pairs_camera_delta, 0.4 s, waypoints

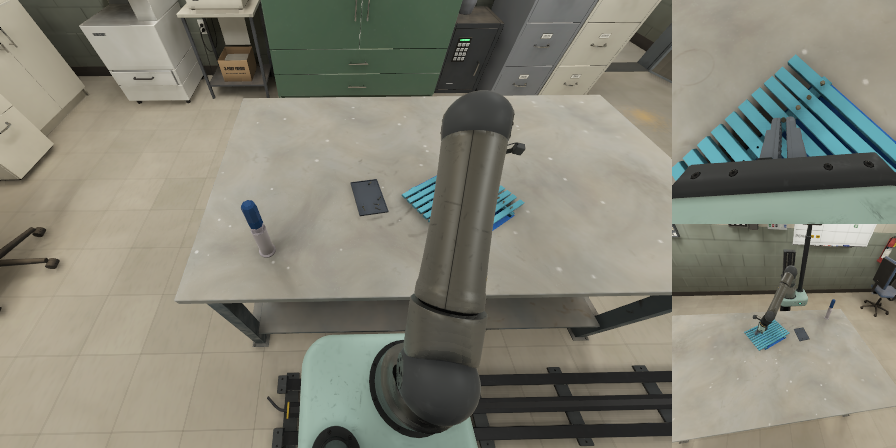R 503 -113 851, 54 54 65, -13 81 -58, 6. Base. Camera 674, 0 -57 -82

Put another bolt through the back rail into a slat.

position x=+0 y=+1 z=+1 rotation rx=+0.5 ry=+0.0 rz=+0.0 grip=-6 | base forward=+0 left=+0 turn_left=+0.0
